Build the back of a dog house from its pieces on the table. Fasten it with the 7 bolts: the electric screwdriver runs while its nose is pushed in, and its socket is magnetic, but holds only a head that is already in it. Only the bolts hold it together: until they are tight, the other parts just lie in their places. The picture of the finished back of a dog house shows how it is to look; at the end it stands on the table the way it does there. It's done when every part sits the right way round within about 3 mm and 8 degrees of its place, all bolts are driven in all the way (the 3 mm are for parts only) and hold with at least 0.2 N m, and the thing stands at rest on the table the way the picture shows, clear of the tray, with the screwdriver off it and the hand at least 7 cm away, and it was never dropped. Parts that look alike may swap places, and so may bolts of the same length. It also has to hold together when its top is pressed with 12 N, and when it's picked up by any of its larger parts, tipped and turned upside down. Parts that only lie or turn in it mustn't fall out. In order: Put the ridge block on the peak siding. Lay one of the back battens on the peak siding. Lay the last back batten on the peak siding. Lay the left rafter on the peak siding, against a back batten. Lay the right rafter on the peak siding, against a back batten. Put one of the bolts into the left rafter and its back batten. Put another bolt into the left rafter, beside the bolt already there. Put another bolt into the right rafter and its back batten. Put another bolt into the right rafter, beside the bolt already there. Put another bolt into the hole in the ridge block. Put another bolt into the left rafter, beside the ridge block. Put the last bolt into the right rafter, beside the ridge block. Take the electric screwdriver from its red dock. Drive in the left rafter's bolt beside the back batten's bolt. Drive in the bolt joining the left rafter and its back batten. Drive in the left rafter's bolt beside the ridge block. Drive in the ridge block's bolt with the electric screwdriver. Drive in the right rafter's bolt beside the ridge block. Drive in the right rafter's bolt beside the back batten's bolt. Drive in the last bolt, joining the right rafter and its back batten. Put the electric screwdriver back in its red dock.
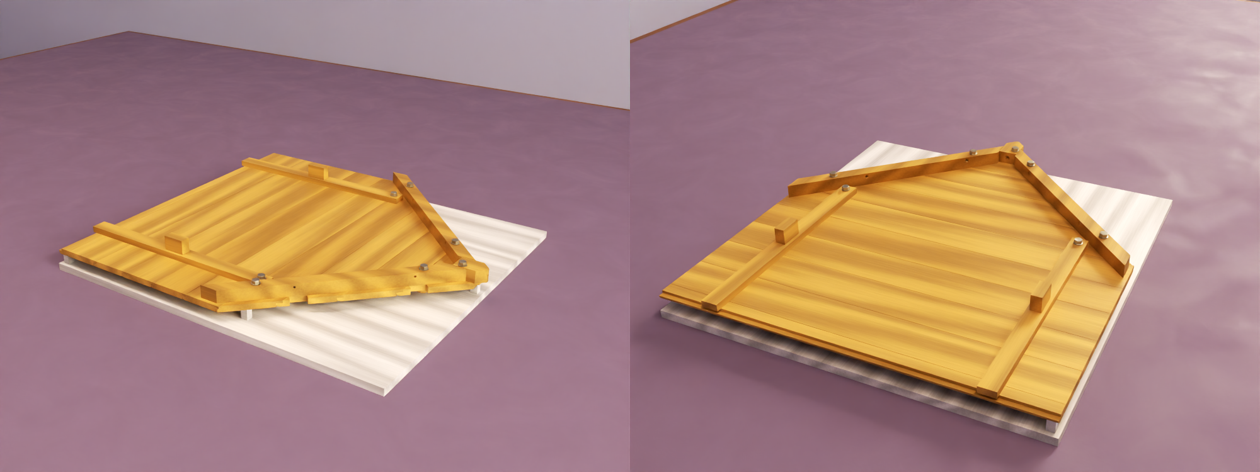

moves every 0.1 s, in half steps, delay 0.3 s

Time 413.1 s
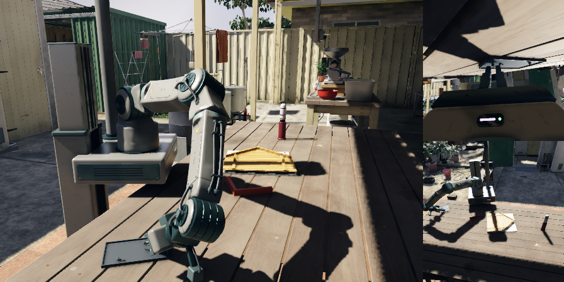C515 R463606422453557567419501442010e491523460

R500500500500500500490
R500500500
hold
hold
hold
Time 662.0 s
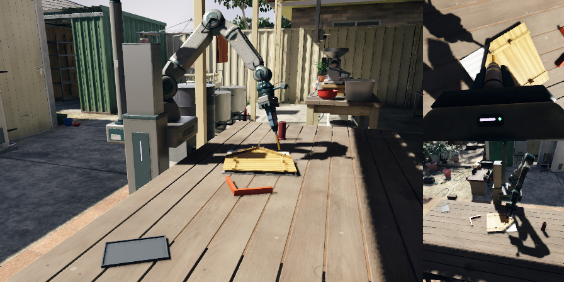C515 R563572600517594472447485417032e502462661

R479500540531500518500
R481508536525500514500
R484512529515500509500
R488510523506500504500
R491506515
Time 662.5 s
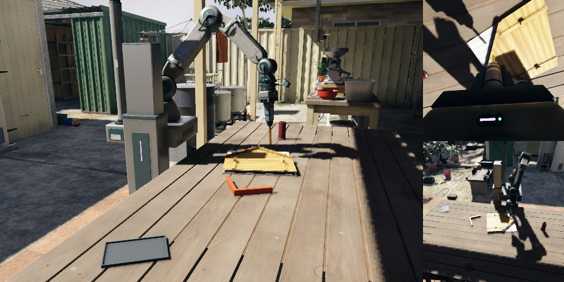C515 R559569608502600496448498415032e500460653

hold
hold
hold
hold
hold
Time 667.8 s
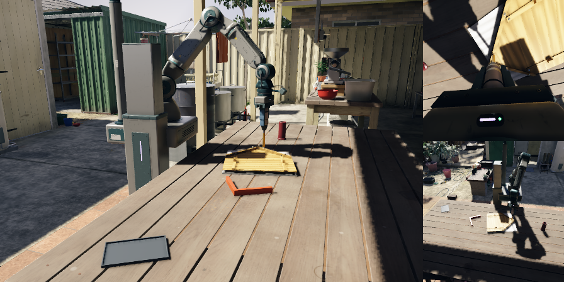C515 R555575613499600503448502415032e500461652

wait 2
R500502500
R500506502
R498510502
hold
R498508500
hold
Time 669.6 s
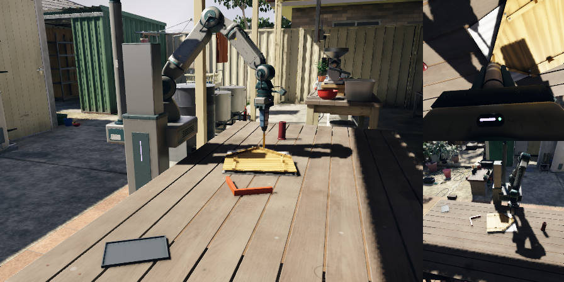C515 R555576614499600503448503415032e501461652

R498508502
R498508502
hold
hold
R498508500
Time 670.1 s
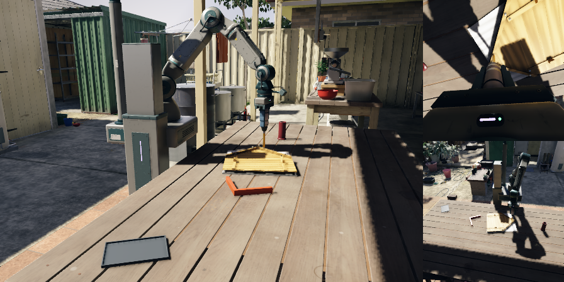C515 R555576614499600503448502415032e501461652

hold
hold
hold
hold
hold
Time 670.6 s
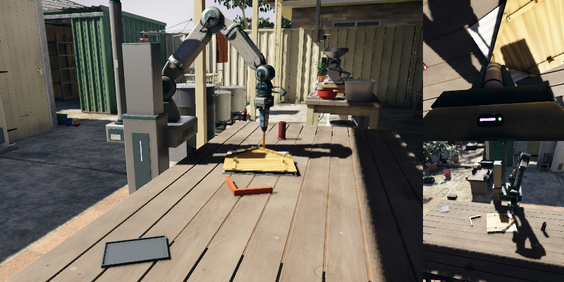C515 R555576614499600503448502415032e501461652

R498508500
hold
R498510500
hold
hold
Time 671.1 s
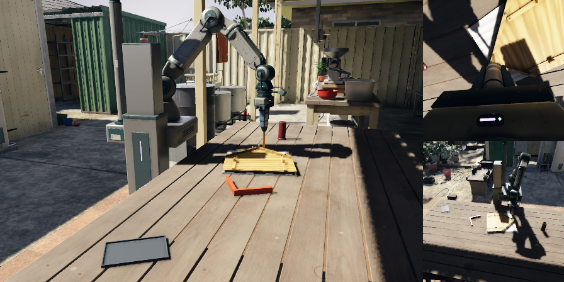C515 R555576614499600503448502415032e501461652

hold
hold
hold
R500510500
hold
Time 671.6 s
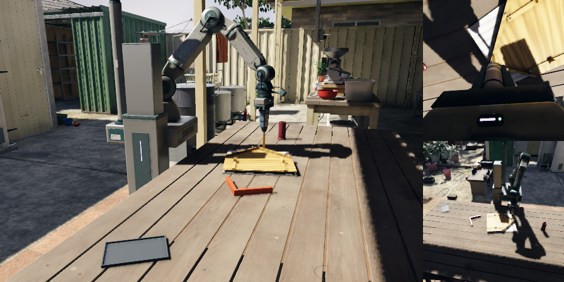C515 R555576614499600503448503415032e501462652

hold
R498508502
hold
hold
hold
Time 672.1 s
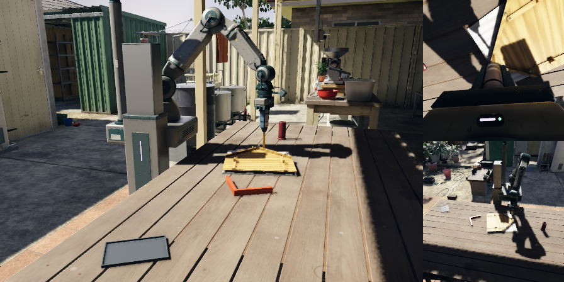C515 R555577614499600504448502415032e502462651

R498510500
hold
hold
hold
hold
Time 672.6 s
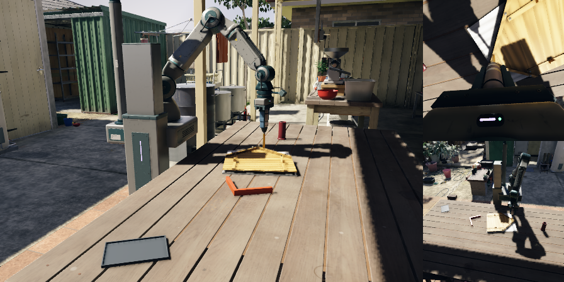C515 R555577614499600503448502415032e502462652

hold
hold
hold
R498510500
hold
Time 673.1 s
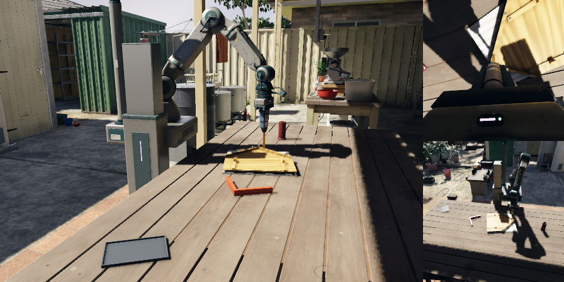C515 R555577614499600503448502415032e502462651

hold
hold
hold
hold
hold
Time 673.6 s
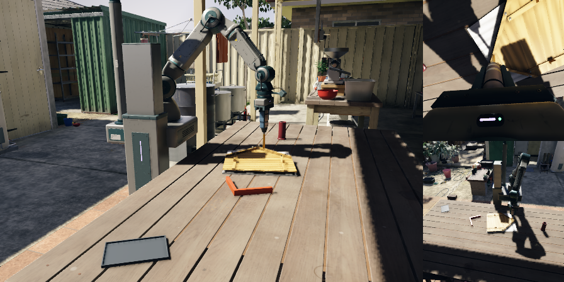C515 R555577614499600503448503415032e502462651

hold
hold
R498510502
hold
hold
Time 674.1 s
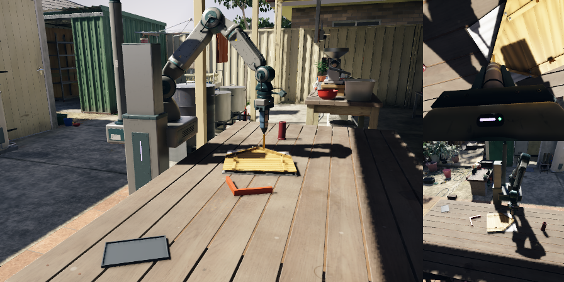C515 R555577614499600503448503415032e502462651

R498508500
hold
hold
hold
hold
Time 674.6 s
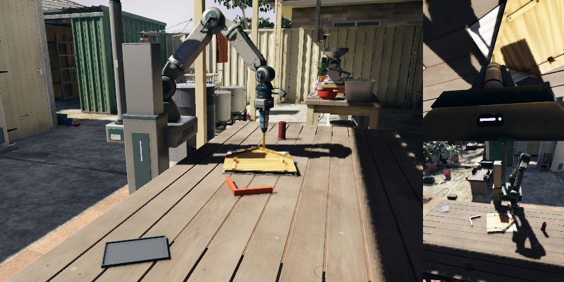C515 R555577614499600503448502415032e502462652

hold
hold
hold
hold
hold
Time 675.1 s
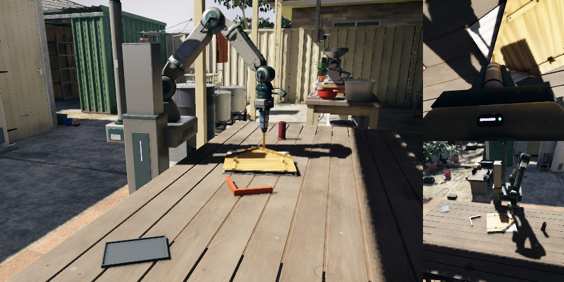C515 R555577614499600503448502415032e502462651

hold
hold
R498504500
R498500500
R498498500
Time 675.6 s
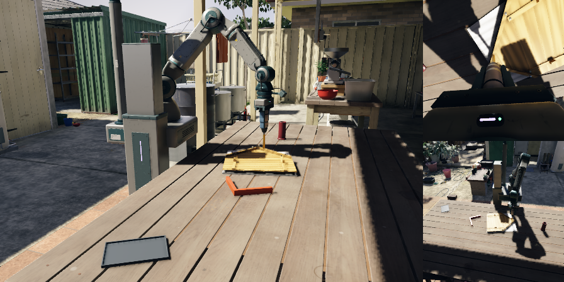C515 R555577614499600503448502415032e502462651

R500500502498500504500
R504502504494500506500
R509504509491500513500
R513504513485500519500
R517506519482500523500
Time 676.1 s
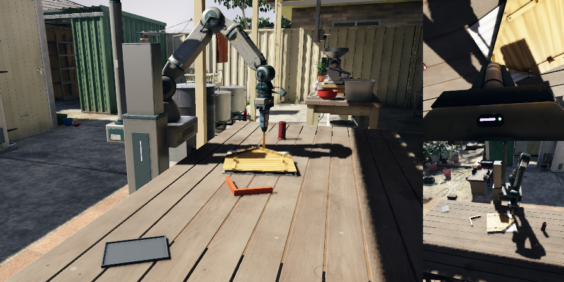C515 R555576614499600503448502415032e502462652

R520506521478500526500
R520508521478500526500
R519510519480500526500
R515510515483500519500
R511508511489500513500
